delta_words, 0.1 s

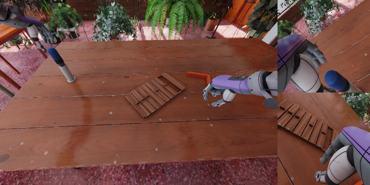R 276 342 246, 0 100 1, -53 0 85, 9, tips 15 30 124, 15 64 125, 7 44 74, -10 40 66. L -420 244 490, -1 100 6, 4 6 -100, 57, tips 15 -11 124, 21 -83 125, 4 -83 125, -12 -83 122. Base. Head 13 50. Camera 474, 0 77 64, 100 0 0

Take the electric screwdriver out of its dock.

R right 0 close 1t500501500i500499500m500500500r500500500 L down 27 away 3 tipaway 0 close 2t500499500i500502500m500501500r500501500 B500500500 E499500
